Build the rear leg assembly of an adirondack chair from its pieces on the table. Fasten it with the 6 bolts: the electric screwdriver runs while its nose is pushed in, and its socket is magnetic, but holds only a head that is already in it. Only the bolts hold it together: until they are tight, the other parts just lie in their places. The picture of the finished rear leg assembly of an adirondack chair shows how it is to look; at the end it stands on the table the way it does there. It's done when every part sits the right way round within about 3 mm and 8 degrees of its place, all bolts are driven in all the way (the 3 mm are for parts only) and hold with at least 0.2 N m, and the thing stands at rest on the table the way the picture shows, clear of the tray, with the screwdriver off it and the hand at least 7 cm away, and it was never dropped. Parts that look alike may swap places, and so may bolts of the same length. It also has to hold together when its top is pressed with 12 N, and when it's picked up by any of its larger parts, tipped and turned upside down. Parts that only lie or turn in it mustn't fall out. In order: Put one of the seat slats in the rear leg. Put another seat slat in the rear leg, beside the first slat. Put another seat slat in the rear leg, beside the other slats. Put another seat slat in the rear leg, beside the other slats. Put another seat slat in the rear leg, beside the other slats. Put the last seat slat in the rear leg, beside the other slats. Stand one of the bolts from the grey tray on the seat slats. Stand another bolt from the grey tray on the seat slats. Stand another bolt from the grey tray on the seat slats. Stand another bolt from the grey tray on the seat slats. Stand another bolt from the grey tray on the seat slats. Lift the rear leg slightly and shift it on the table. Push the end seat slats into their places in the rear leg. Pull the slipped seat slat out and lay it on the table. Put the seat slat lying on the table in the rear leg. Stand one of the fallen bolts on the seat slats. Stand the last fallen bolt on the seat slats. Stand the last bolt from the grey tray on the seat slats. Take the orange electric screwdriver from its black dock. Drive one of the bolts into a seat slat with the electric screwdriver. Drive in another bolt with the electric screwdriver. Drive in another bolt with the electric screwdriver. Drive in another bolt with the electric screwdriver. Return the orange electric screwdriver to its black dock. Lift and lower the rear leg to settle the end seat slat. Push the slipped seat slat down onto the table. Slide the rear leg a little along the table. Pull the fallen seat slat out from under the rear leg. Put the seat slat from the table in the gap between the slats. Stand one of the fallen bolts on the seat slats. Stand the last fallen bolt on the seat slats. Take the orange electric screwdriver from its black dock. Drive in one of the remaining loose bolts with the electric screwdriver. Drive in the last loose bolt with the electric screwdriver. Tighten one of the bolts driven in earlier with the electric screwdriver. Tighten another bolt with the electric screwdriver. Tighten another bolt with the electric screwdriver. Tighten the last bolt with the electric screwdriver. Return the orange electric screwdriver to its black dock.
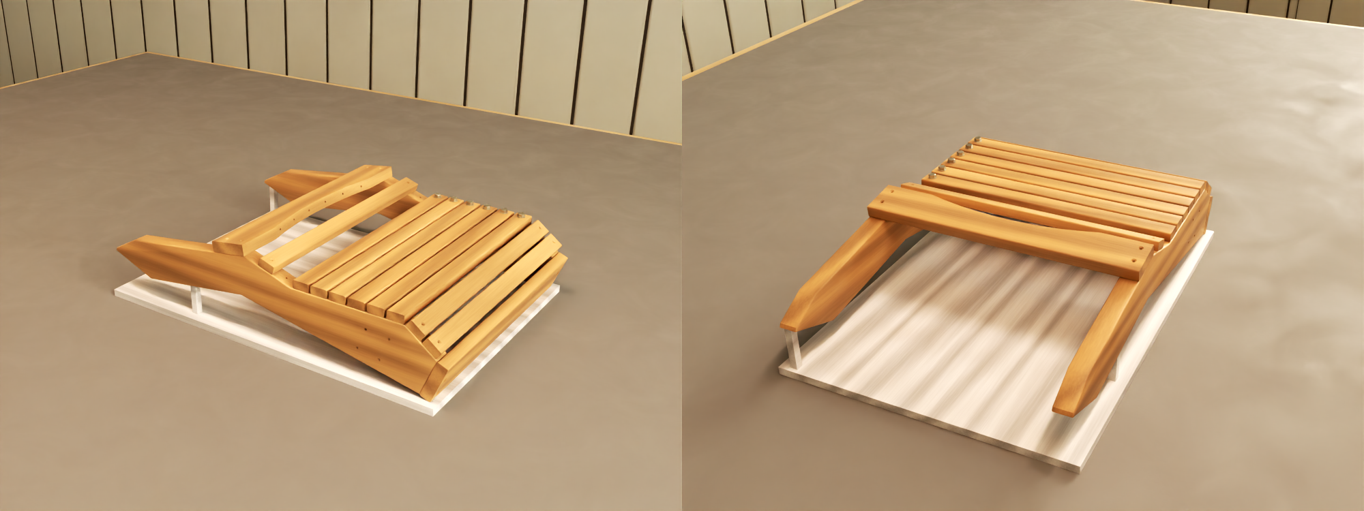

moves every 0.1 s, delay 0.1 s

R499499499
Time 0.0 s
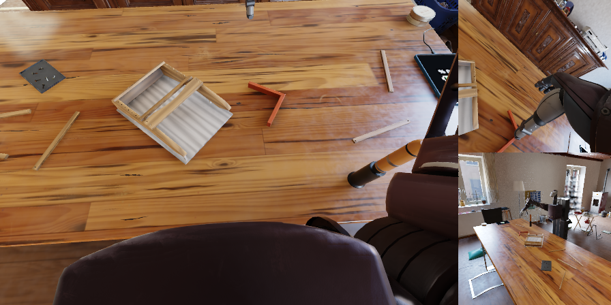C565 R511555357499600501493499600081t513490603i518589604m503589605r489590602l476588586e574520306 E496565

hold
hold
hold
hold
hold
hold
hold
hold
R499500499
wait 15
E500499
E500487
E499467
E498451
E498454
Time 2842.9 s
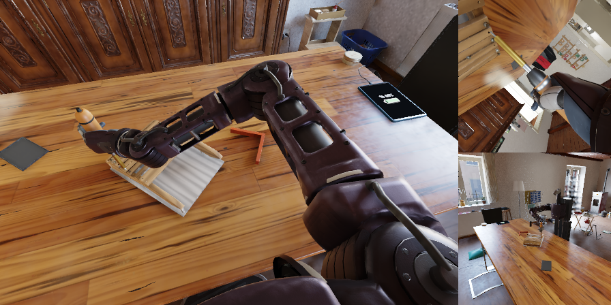C554 R422593339453511588414519452000t516559594i518562605m505536602r490550601l477570592e521557326 E476553

hold
hold
Rm500497499
hold
hold
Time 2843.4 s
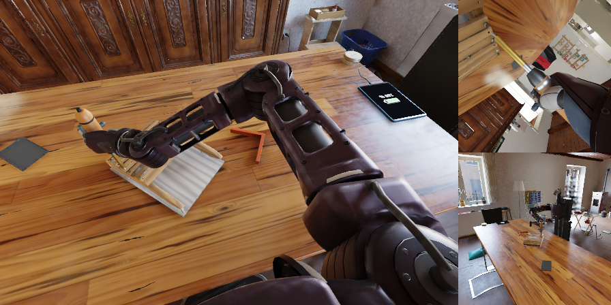C554 R422593339453511588414519452000t516559594i518562605m504535602r490550601l477570592e521557326 E476553

Rm500496497
hold
hold
Rm500498499
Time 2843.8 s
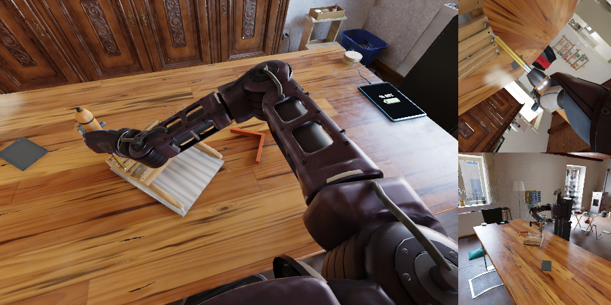C554 R422593339453511588414519452000t516559594i518562605m504535601r490550601l477570592e521557326 E476553

Rm500499500
hold
hold
hold
hold
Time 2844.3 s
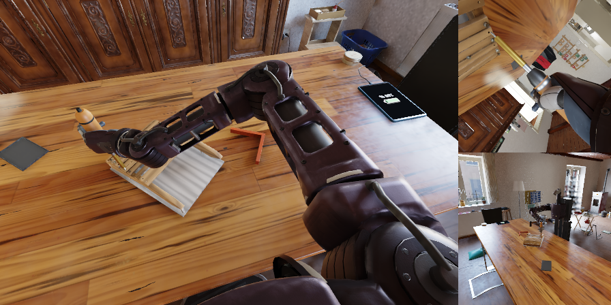C554 R422593339453511588414519452000t516559594i518562605m503535602r490550601l477570592e521557326 E476553

hold
hold
hold
hold
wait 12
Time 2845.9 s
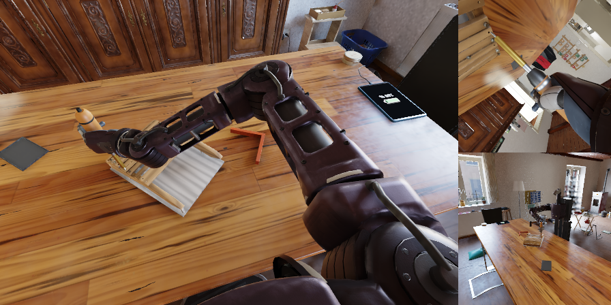C554 R422593339453511588414519452000t516559594i518562605m503535602r490550601l477570592e521557326 E476553

Rm501497499
hold
hold
hold
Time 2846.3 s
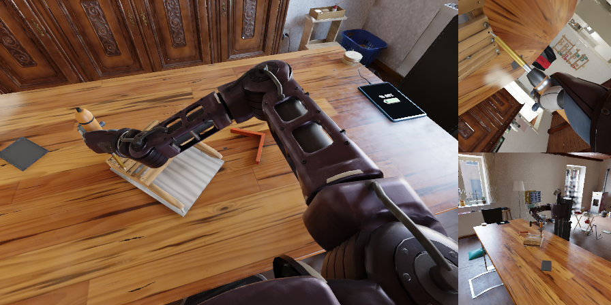C554 R422593339453511588414519452000t516559594i518562605m504535602r490550601l477570592e521557326 E476553

Rm501497498
hold
hold
hold
hold
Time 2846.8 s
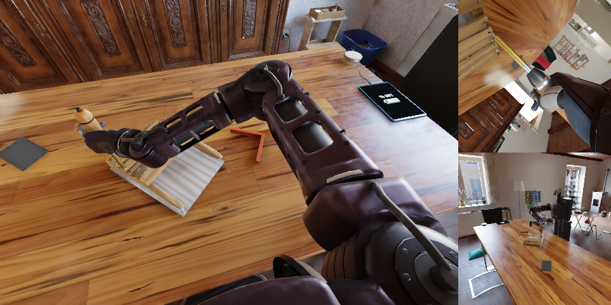C554 R422593339453511588414519452000t516559594i518562605m504535602r490550601l477570592e521557326 E476553

hold
hold
hold
hold
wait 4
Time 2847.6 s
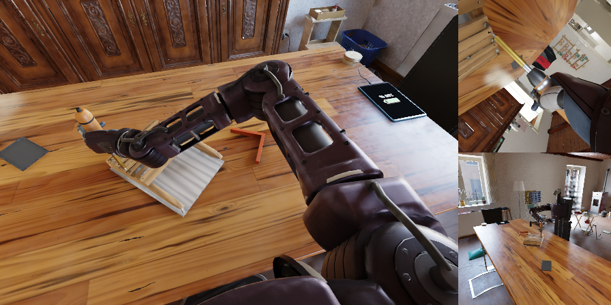C554 R422593339453511588414519452000t516559594i518562605m504535602r490550601l477570592e521557326 E476553

Rt502515488
Rl501500500
hold
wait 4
Rl500501500
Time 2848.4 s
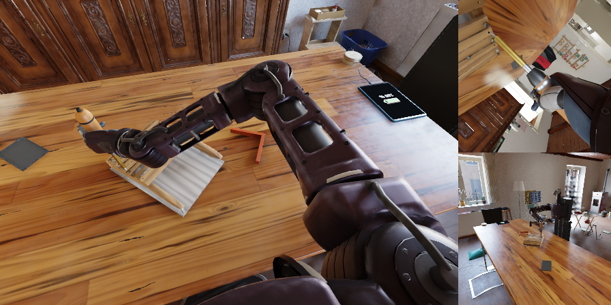C554 R422593339453511588414519452000t516559594i518562605m504535602r490550601l478570592e521557326 E476553

hold
hold
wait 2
Rm500498499
hold
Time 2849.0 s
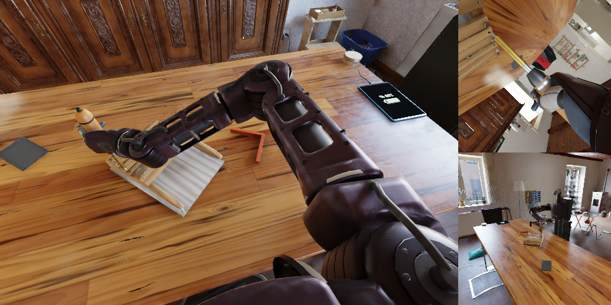C554 R422593339453511588414519452000t516559594i518562605m504535602r490550601l477571592e521557326 E476553

Rt501515488
Rm500497499
hold
hold
Rt501516487m499495497l499500500
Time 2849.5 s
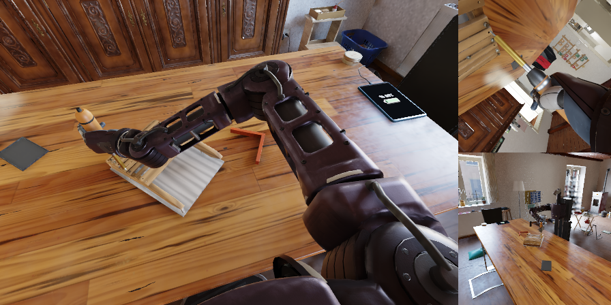C554 R422593339453511588414519452000t517559594i518562605m505536602r490550601l478571592e521557326 E476553

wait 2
Rm500497498
Rm500498499
R499499499
R499499500500500501500l501499500
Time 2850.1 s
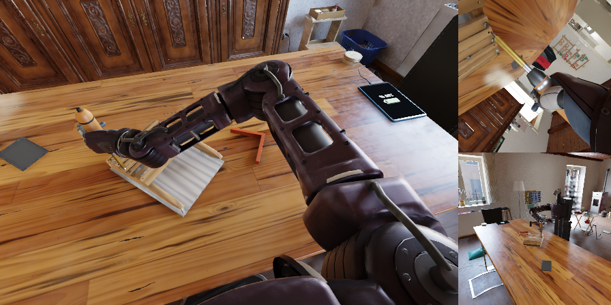C554 R422593339453511588414519452000t516559594i518562605m504535601r490550601l476571592e521557326 E476553

hold
R500499500
hold
R500499499500500500500
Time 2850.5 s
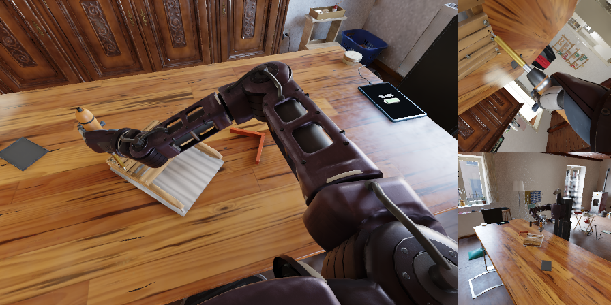C554 R422593340453510588414518452000t516559594i518562605m504535601r490550601l477570592e521558326 E476553

hold
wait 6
Ri500488498
hold
hold
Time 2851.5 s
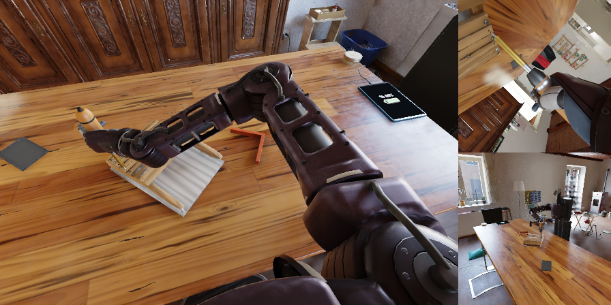C554 R422593340453510588414518452000t516559594i518562605m504535601r490550601l477570592e521558326 E476553

Rm500499500
hold
hold
Rm501498499
hold
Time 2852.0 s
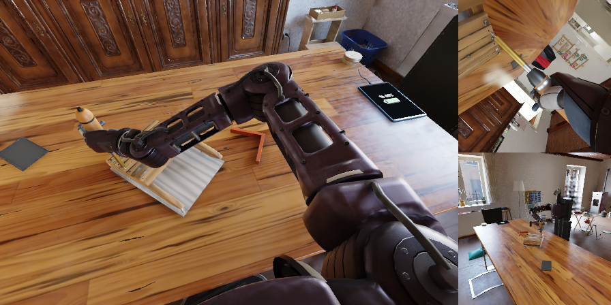C554 R422593340453510588414518452000t516559594i518562605m503536602r490550601l477570592e521558326 E476553

hold
Rt501515488i499489498m500496498
hold
Rl501500500
Rm500497498
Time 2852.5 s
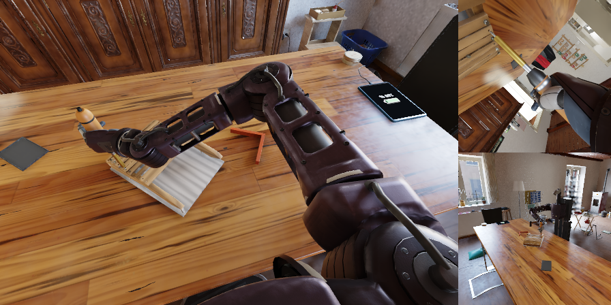C554 R422593340453510588414518452000t516559594i518562605m504535602r490550601l477570592e521558326 E476553

hold
hold
Rl500501500
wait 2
Rm500498499
hold
Rl501500500
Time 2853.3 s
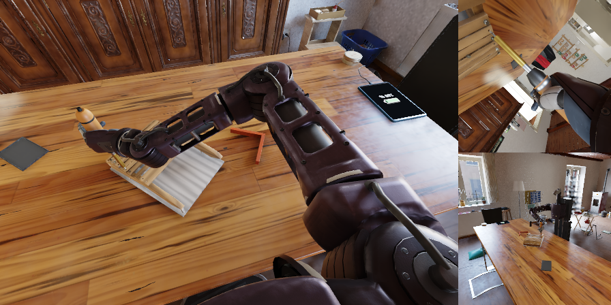C554 R422593340453510588414518452000t516559594i518562605m505536602r490550601l477572592e521558326 E476553

Rm499497499
hold
hold
Rm500498499
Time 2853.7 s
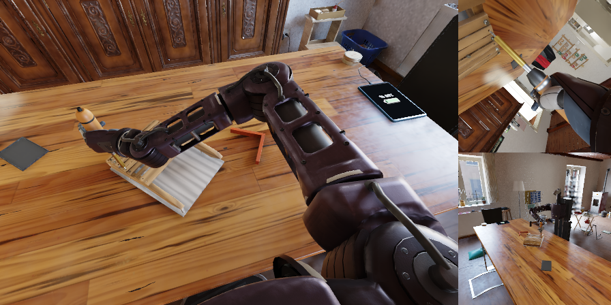C554 R422593340453510588414518452000t516559594i518562605m504535602r490550601l478572592e521558326 E476553

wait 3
Rl500501500
Rt502515489
hold
hold
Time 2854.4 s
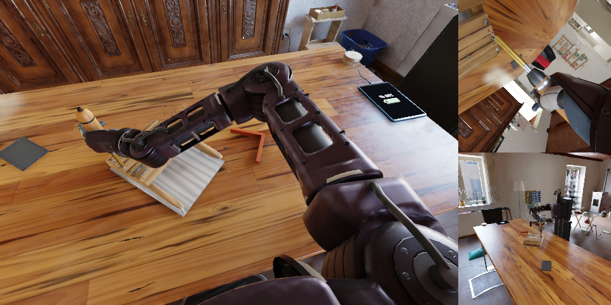C554 R422593340453510588414518452000t515559594i517562605m503535602r490550601l477573592e521558326 E476553

Rt502515488
hold
hold
hold
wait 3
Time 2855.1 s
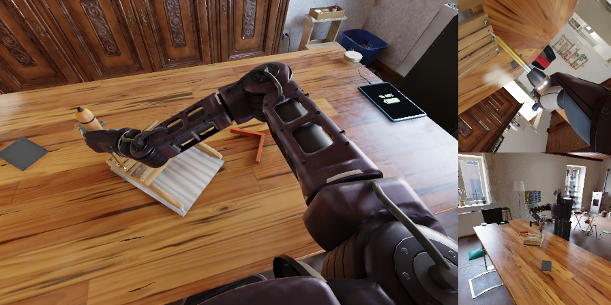C554 R422593340453510588414518452000t515559594i517562605m503536602r490550601l477573592e521558326 E476553

Rl500501500
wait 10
Rl501500500
hold
hold
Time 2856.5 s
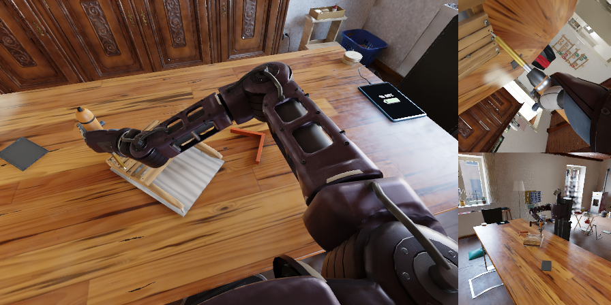C554 R422593340453510588414518452000t515559594i517562605m503536602r490550601l477574592e521558326 E476553

hold
hold
hold
hold
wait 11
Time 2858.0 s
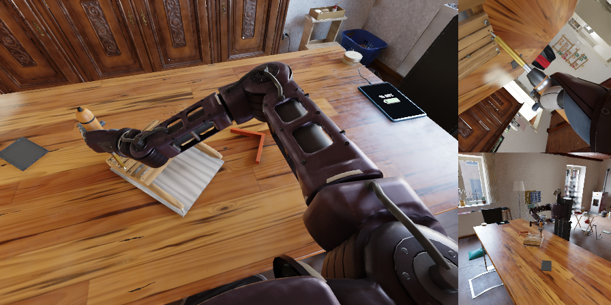C554 R422593340453510588414518452000t515559594i517562605m503536602r490550601l477574592e521558326 E476553

hold
hold
hold
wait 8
Rl500501500
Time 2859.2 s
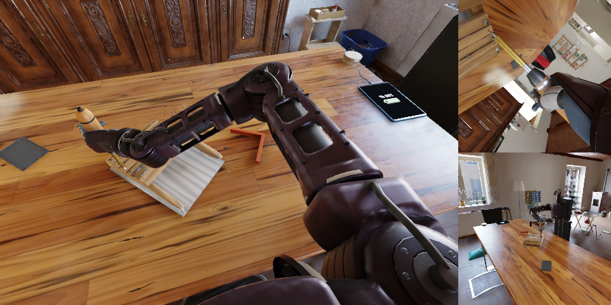C554 R422593340453510588414518452000t515559594i517562605m503536602r490550601l477574592e521558326 E476553

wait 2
Ri499490498
Rt502514489
hold
R499498499
R499498499500500499500
R500500499
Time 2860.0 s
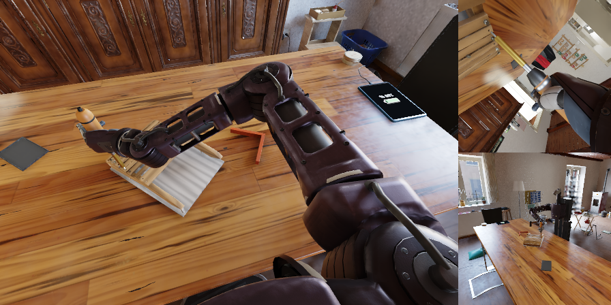C554 R422593340453510588414518452000t515559594i517562605m503536602r490550601l477575592e521558326 E476553

R500502499
R500502499
R500501499
R500502498
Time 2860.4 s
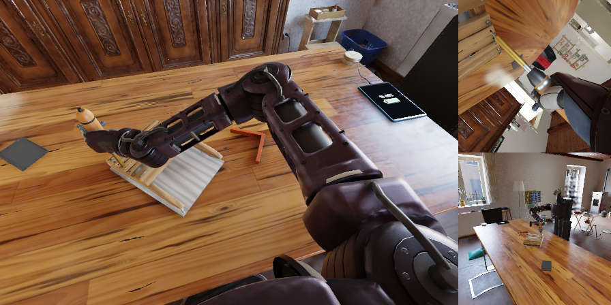C554 R422594340453510588414519452000t515559594i517562605m503536602r490550601l477575592e521558326 E476553

R500502499
R499502499
R499503499
R499504499
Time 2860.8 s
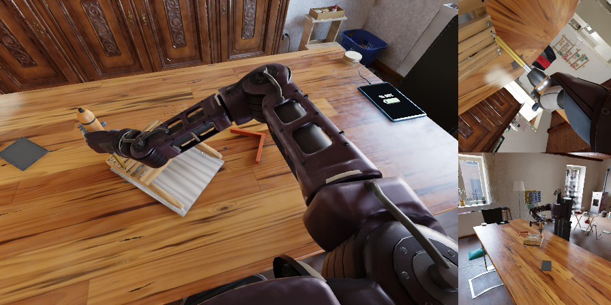C554 R422594340453510588414519452000t515559594i517562605m503536602r490550601l477575592e520559327 E476553

hold
hold
hold
hold
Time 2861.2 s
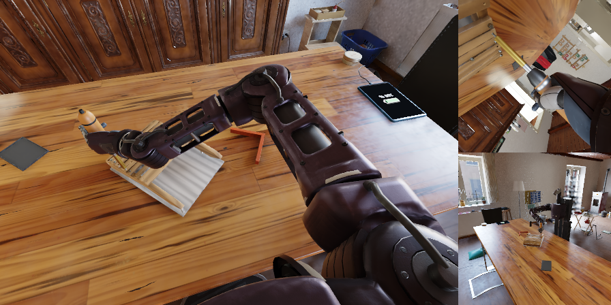C554 R422596340453511588414519452000t515559594i516562605m503536602r490550601l477575592e520559326 E476553

hold
hold
hold
hold
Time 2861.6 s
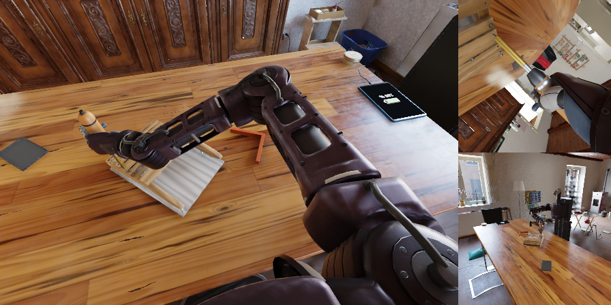C554 R422595340453510588414519452000t515559594i516562605m503536602r490550601l477575592e521560326 E476553

R500499499i501490498l499500500
hold
hold
Rl500501500
hold
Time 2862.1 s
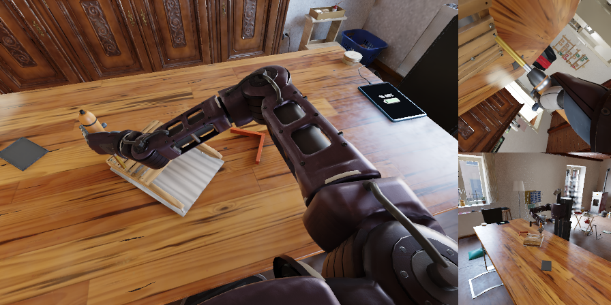C554 R422596340453510588414519452000t516559594i518562605m503536602r490550601l476574592e521560326 E476553

Rl501502499
hold
Rl501500500
Rt502516487i499488498m501495497l500497501
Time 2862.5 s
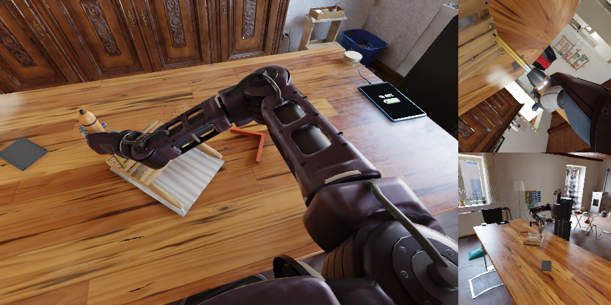C554 R422596340453510588414519452000t516559594i518562605m503536602r490550601l477575591e521560326 E476553

hold
Rm501496498l501499500
Rm500498499
hold
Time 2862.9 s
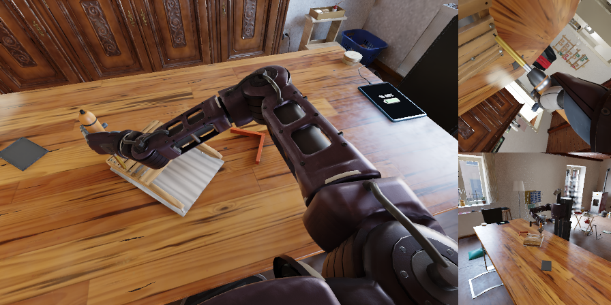C554 R422596340453510588414519452000t515559594i517562605m504534601r490550601l477573592e521560326 E476553

Rm501497498l500498500
hold
Rt503516486
Rl500499500
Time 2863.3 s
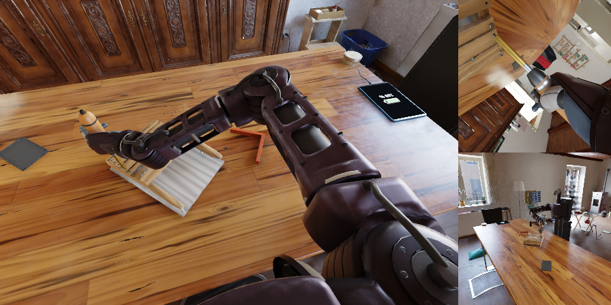C554 R422596340453510588414519452000t515559594i517562605m504534601r490550601l477571592e521560326 E476553

Rm501498499l500499500
Rt502516487
Rl500499500
Rl500499500
hold
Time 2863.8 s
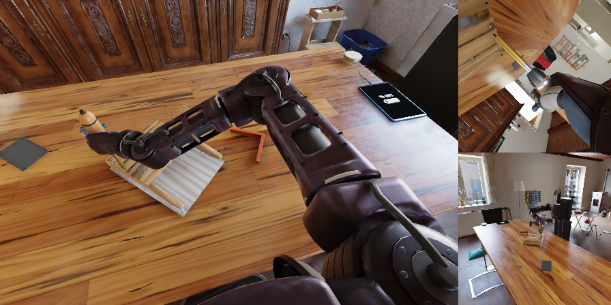C554 R422596340453510588414519452000t515559594i517562605m504534601r490550601l477569592e521560326 E476553

Rl500499500
hold
Rl500499500
hold
Rm501498500l500499500
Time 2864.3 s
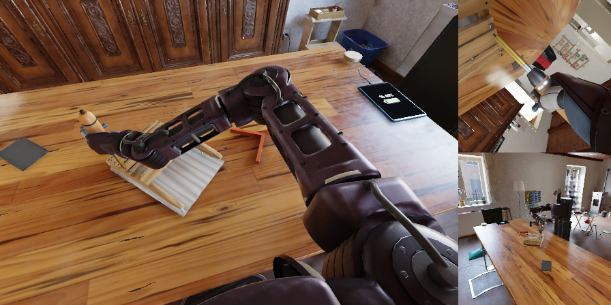C554 R422596340453510588414519452000t515559594i517562605m504534601r490550601l477568592e521560326 E476553

hold
Rt503516486
Rm499497498l500499500
hold
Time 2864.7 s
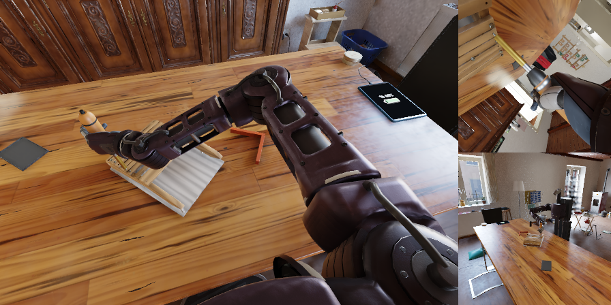C554 R422596340453510588414519452000t517559594i517562605m505536602r490550601l477567592e521560326 E476553

Rt501516487
Rl500499500
hold
hold
Rl500499500
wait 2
Rl500499500
hold
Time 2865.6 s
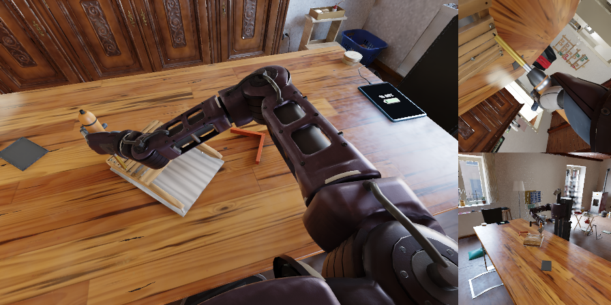C554 R422596340453510588414519452000t516559594i517562605m505535602r490550601l476565592e521560326 E476553

hold
R500499498l501499500
R501500498
hold
R500501498l500499500
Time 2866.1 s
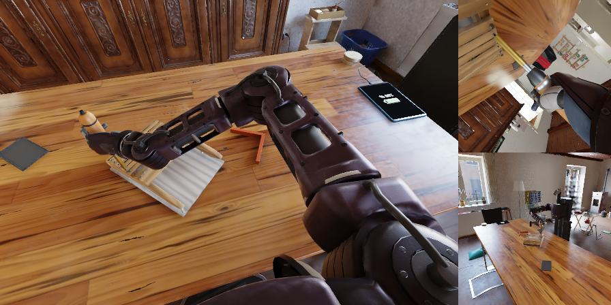C554 R422596340453510588414519452000t516559594i517562605m505535602r490550601l477564592e521560326 E476553

R500501498
R500501498
R500501498l500499500
R500502499
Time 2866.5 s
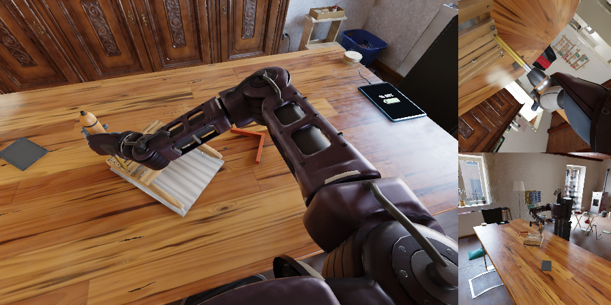C554 R422596340453510588414519452000t516559594i517562605m505535602r490550601l477563592e521560326 E476553

hold
Rt502515488m500498500l501499500
Rt502516487m500497499l500499500
hold
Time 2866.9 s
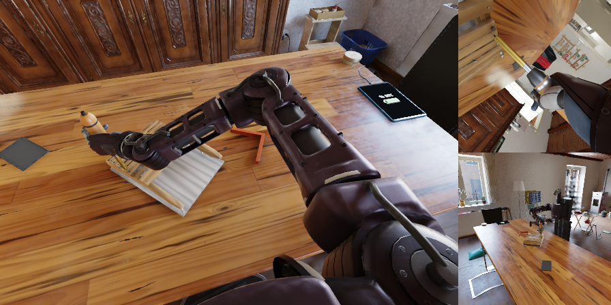C554 R422596340453510588414519452000t516559594i517562605m505536602r490550601l477563592e521560326 E476553

Ri500488498
Rm499496498l500498500
hold
hold
Rt501515488m499497499l501498499
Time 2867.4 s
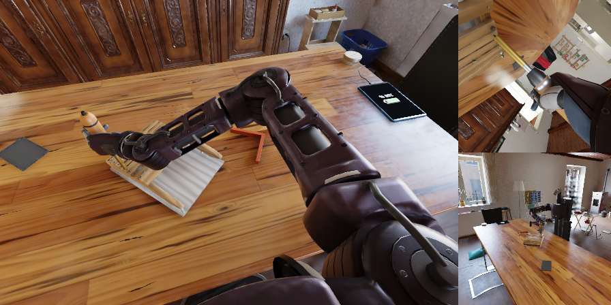C554 R422596340453510588414519452000t516559594i518562605m505535602r490550601l477561592e521560326 E476553

Rl501498499
R499502498l501498499
hold
R500503499l500499500
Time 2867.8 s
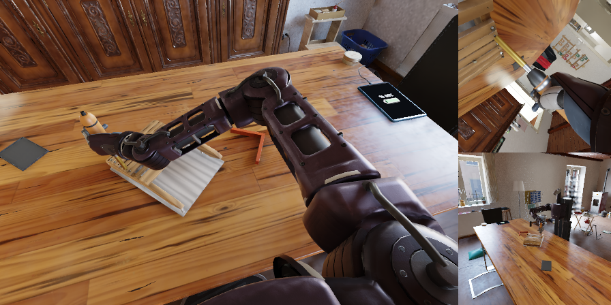C554 R422596340453510588414519452000t515559594i518562605m503535603r490550601l478558591e521560326 E476553

Rm501497498
R500503500
Rl500499500
R499503499
hold
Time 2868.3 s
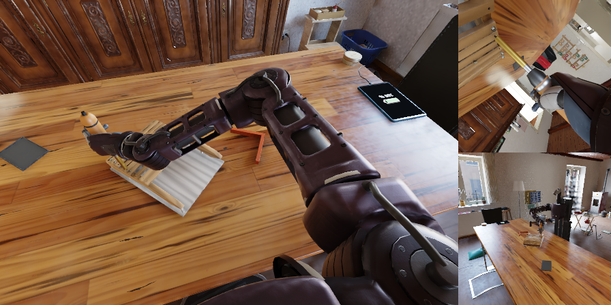C554 R422597340453511588414519452000t515559594i517562605m504535602r490550601l477557591e521561326 E476553

R499502498l500499500
hold
hold
hold
